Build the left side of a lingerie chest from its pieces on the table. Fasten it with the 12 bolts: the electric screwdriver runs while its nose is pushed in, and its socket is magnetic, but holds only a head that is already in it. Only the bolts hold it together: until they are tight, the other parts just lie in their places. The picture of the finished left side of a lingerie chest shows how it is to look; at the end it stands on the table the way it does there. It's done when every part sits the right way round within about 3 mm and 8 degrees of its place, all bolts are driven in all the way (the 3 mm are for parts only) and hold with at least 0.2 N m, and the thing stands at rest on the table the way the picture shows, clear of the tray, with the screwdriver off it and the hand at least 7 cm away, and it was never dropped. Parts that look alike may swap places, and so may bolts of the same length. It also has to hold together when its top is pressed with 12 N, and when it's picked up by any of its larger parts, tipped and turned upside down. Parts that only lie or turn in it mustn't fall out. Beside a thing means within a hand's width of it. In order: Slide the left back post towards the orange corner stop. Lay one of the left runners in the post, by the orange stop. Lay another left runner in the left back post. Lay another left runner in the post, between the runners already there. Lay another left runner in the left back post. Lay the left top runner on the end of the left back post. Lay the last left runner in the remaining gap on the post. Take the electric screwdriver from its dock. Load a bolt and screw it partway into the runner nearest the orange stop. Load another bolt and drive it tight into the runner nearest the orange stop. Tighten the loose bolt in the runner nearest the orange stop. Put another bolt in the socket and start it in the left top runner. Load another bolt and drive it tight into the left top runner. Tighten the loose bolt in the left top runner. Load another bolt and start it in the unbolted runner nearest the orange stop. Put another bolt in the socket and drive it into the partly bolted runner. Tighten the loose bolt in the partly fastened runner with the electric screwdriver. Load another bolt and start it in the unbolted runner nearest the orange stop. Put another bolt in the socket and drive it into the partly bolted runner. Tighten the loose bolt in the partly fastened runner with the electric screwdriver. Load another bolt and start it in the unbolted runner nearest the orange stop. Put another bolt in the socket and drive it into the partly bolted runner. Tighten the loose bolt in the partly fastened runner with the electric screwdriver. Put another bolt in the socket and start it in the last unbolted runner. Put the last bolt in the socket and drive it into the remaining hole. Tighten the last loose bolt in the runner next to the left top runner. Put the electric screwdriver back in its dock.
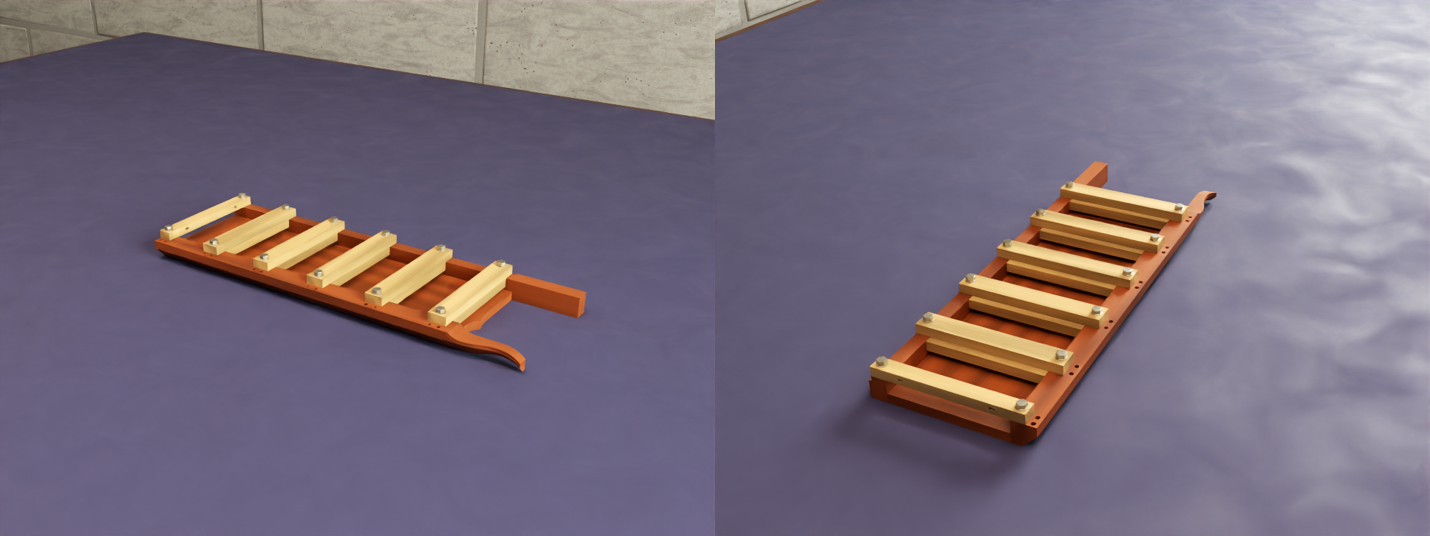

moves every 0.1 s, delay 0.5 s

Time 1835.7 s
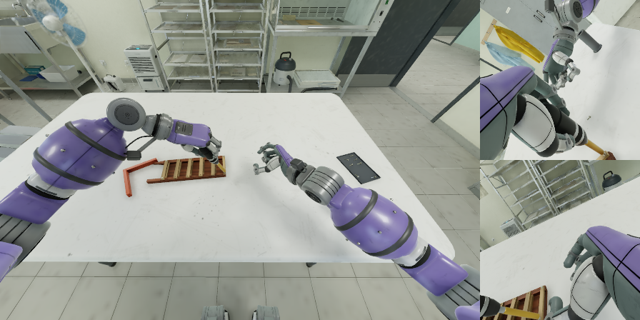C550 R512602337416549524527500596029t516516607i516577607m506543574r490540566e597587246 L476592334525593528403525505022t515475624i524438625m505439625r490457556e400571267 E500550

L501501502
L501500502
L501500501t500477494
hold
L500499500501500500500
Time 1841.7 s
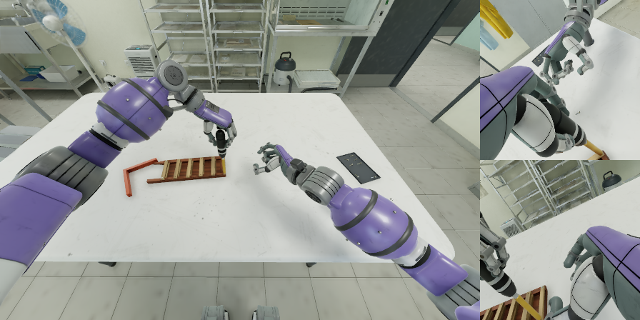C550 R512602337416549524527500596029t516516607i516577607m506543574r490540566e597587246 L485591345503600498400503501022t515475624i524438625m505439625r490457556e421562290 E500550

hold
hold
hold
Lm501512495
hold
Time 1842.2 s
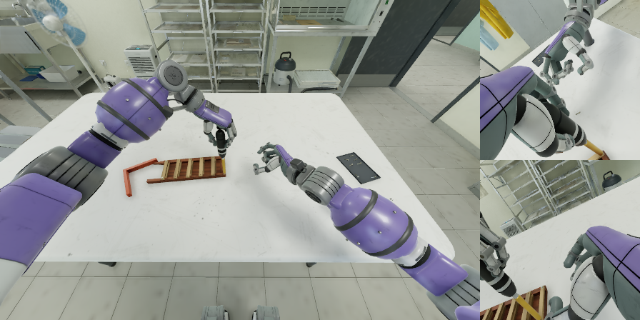C550 R512602337416549524527500596029t516516607i516577607m506543574r490540566e597587246 L485591345503600498400503501022t515475624i524438625m505439625r490457556e421562290 E500550

hold
Lm499512495
hold
hold
hold
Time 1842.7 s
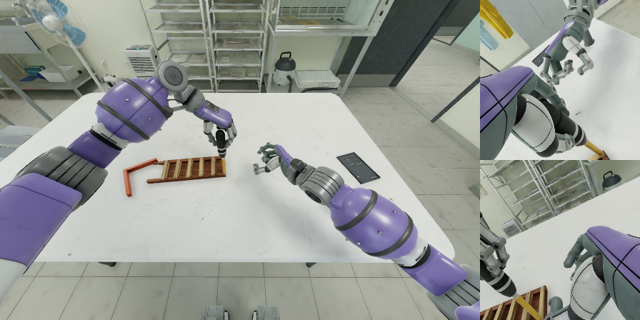C550 R512602337416549524527500596029t516516607i516577607m506543574r490540566e597587246 L485591345503600498400503501022t515475624i524438625m507439626r490457556e421562290 E500550

hold
hold
hold
hold
hold
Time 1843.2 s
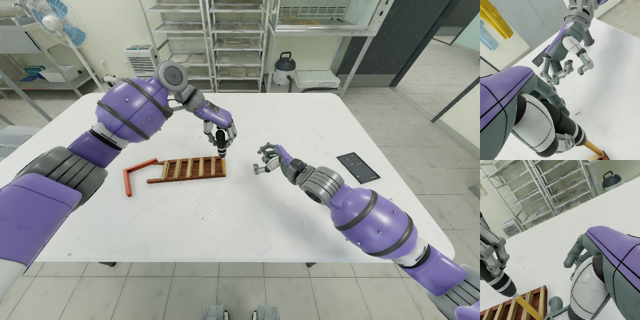C550 R512602337416549524527500596029t516516607i516577607m506543574r490540566e597587246 L485591345503600498400503501022t515475624i524438625m506439626r490457556e421562290 E500550

hold
hold
hold
hold
hold
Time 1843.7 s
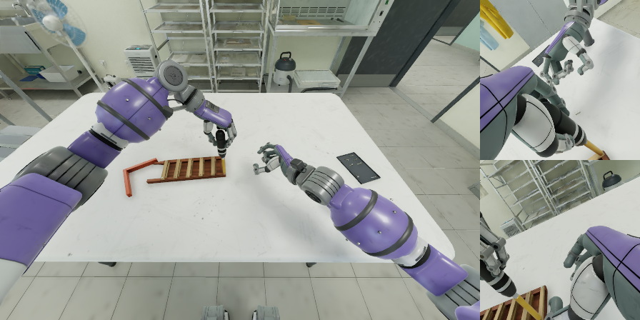C550 R512602337416549524527500596029t516516607i516577607m506543574r490540566e597587246 L485591345503600498400503501022t515475624i524438625m506439626r490457556e421562290 E500550

hold
hold
hold
hold
hold
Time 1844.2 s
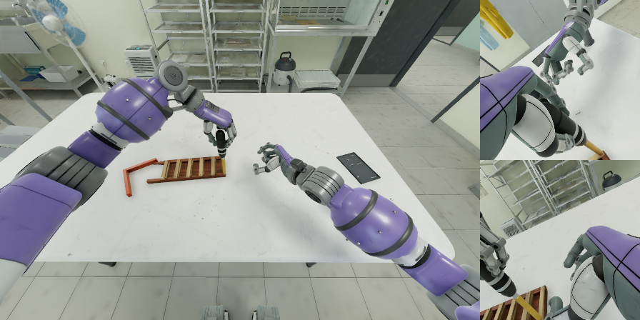C550 R512602337416549524527500596029t516516607i516577607m506543574r490540566e597587246 L485591345503600498400503501022t515475624i524438625m506439626r490457556e421562290 E500550

hold
hold
hold
R499500500
R491500503500501500500
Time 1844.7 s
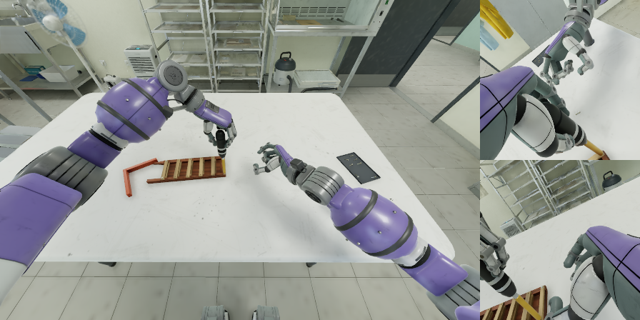C550 R512602337416549524527500596029t516516607i516577607m506543574r490540566e597587246 L485591345503600498400503501022t515475624i524438625m506439626r490457556e421562290 E500550

R481500507 L500501500t502478493
R469501510
R462501511500500501500e467514518 Lt502478494
R460500512
R461499511
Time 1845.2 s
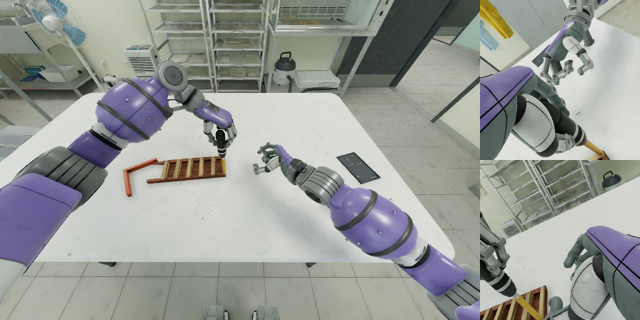C550 R511602337416549524528500596029t516516607i516577607m506543574r490540566e596588247 L485591345503600498400503501022t515475624i524438625m506439626r490457556e421562290 E500550

R466499509
R472499507
R484498505
R494499502
hold
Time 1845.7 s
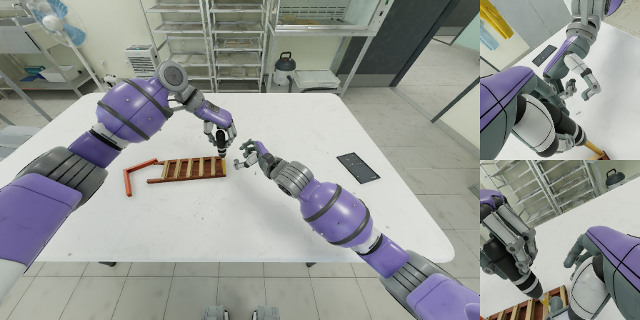C550 R493602343416548524528500596029t516516607i516577607m506543574r490540566e579595255 L485591345503600498400503501022t515475624i524438625m506439626r490457556e421562290 E500550

hold
hold
R499500500t500504499i500496500
R494499501
R490499502t500509498i501491498m500500497r500500497
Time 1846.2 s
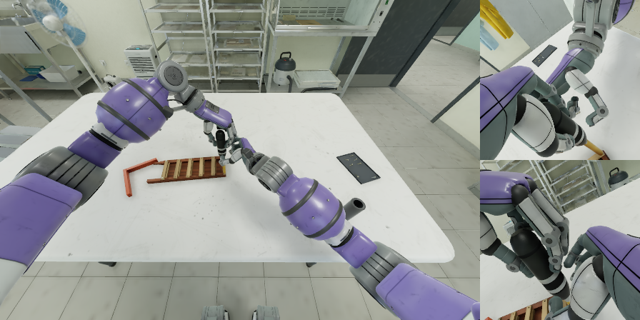C550 R485602345416548524528500596029t516516607i516577607m506543574r490540566e572597258 L485591345503600498400503501022t515475624i524438625m506439626r490457556e421562290 E500550

R493499502t501515496i502486495
Rt502520494i503481492m500500497r500500497
R500500500t502517495m500500497r500500497
Rt502517494i503484493m500500497r500500497
Rt502518493i503483493m500500497
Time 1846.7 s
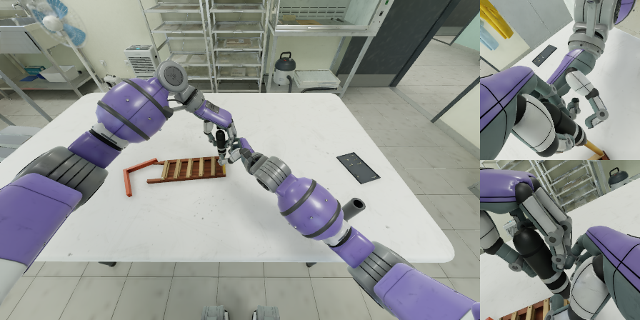C550 R483602345416548524528500596022t516521606i517573607m506543574r490540566e570598259 L485591345503600498400503501022t515475624i524438625m506439626r490457556e421562290 E500550

Rt502518492i504482492m500500497r500500497
Rt502519491i504481491m500500497
Rm500500497r500501497 Lt503477493
Rm500500497
Rm500501498
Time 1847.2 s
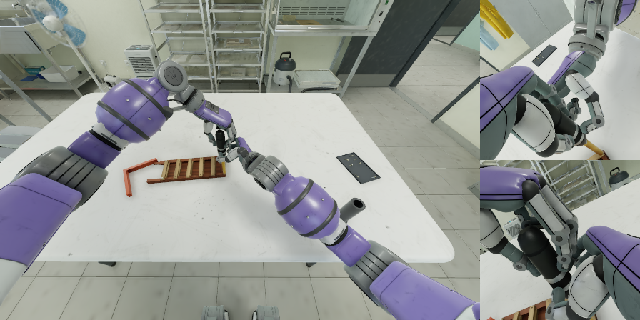C550 R483602345416548524528500596013t517528606i517568606m506543568r490540561e569598259 L485591345503600498400503501022t514476624i524438625m506439626r490457556e421562290 E500550

Rm500501498r500501499
Rm500501499
Rm500501499r500501499
Rr500501499
hold
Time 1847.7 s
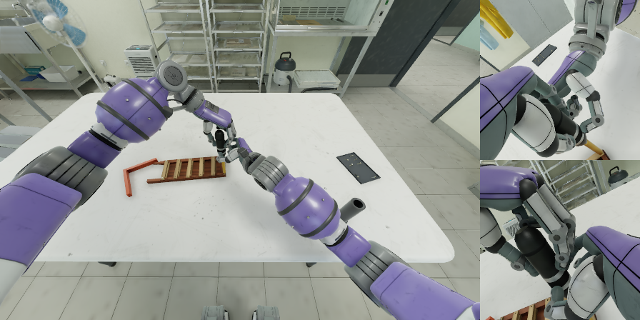C550 R483602345416548524528501596013t519528606i521568608m506544564r490541557e569598259 L485591345503600498400503501022t516476624i524438625m506439625r490457556e421562290 E500550

hold
Rr500501500
hold
hold
hold
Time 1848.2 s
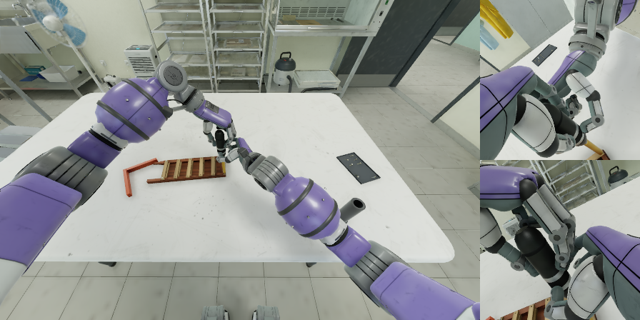C550 R483602345416548524528501596014t519528606i521568608m506545563r490543556e569598259 L485591345503600498400503501022t516476624i524438625m506439625r490457556e421562290 E500550

hold
hold
hold
Ri500481489
Lt501477493
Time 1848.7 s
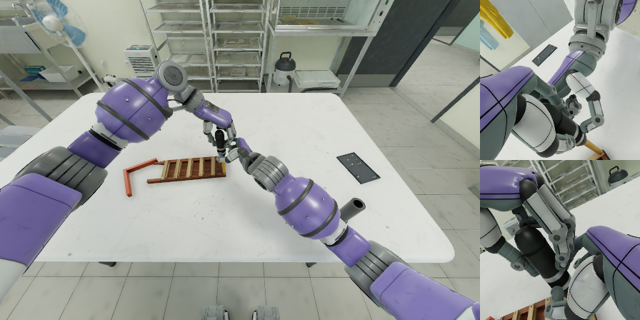C550 R483602345416548524528501596014t519528606i521568608m506545563r490543556e569598259 L485591345503600498400503501022t516476624i524438625m506439625r490457556e421562290 E500550

hold
Ri504481490
Li498508498
hold
hold
hold
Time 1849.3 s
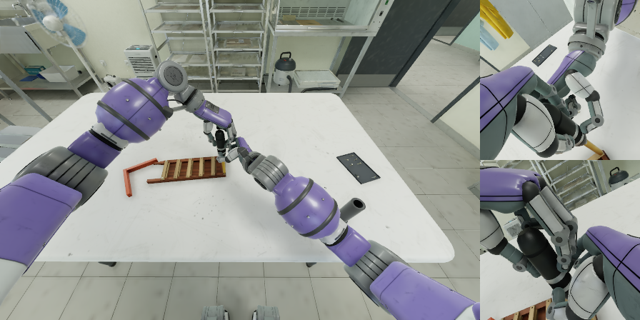C550 R483601346416548524528500596014t517528607i517568607m506545563r490543556e569598259 L485591345503600498400503501022t515476624i524439625m506439625r490457556e421562290 E500550

hold
hold
hold
hold
hold
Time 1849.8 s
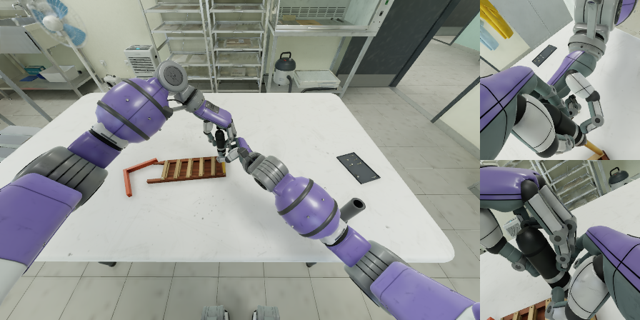C550 R483602345416548524528501596014t518528606i519568607m506545563r490543556e569598259 L485591345503600498400503501022t515476624i523438625m506439625r490457556e421562290 E500550

hold
hold
hold
R499503501 L500503500
R499505501 L500505500
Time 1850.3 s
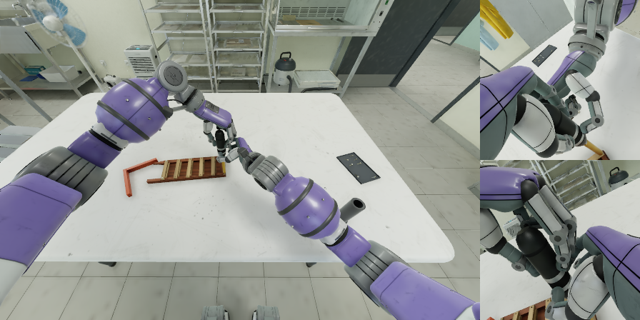C550 R483602345416548524528501596014t518528606i519568607m506545563r490543556e569598259 L485591345503600498400503501022t515476624i523438625m506439625r490457556e421562290 E500550

R499507501 L500506500
R499507501e500500500 L501506500
hold
R499506501 Li499507498
L500504500
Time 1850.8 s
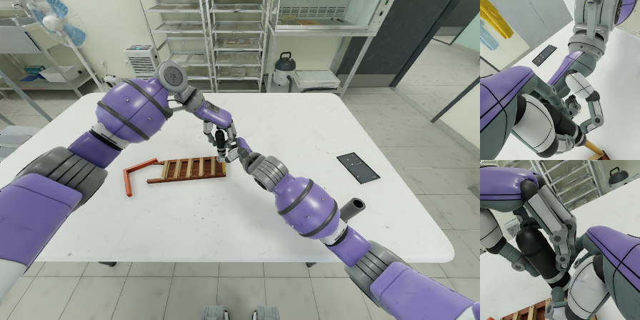C550 R483602346416548524528500596014t518528606i519568607m506545563r490543556e569598258 L485592345503600498400503501022t515476624i523439625m506439625r490457556e421562290 E500550

hold
R499505501499501499500 L500504499t503476494
R500506501
hold
L500505500
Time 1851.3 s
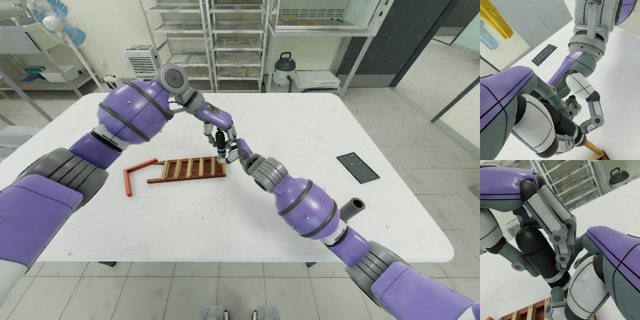C550 R483603346416548525528500596014t519527606i519568607m506545563r490543556e570598259 L485593346503600498400503501022t514476624i523439625m506439625r490457556e421562290 E500550

Lt503476493
hold
hold
L500504500
hold
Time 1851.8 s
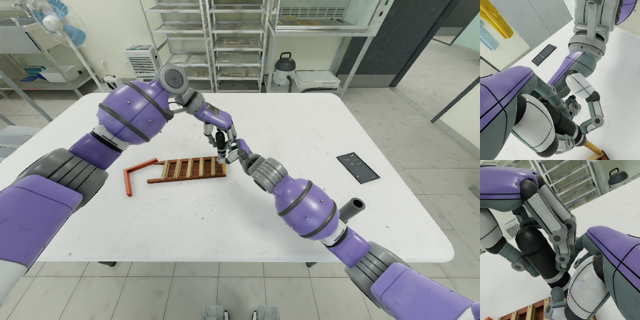C550 R483603346416548525528500596014t519527606i519567607m506545563r490543556e569598259 L485593345503600498400503501022t514476625i523439625m506439625r490457556e421563290 E500550

hold
hold
L500503500
R499503502 L500500500i499508497
R500502503t502519493 L501498499t498477493
